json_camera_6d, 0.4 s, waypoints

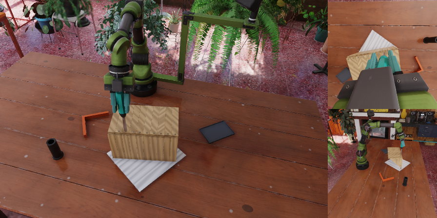R -149 -1 820, -4 91 40, -100 -5 3, 32. Camera 887, 2 -72 -70
{"arm": {"position": [-0.149, -0.001, 0.820], "rotation": [-0.044, 0.401, -0.915, -0.998, -0.050, 0.026], "gripper": 0.032}}

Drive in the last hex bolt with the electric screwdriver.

{"arm": {"position": [-0.149, 0.004, 0.825], "rotation": [-0.044, 0.405, -0.913, -0.998, -0.049, 0.026], "gripper": 0.000}}
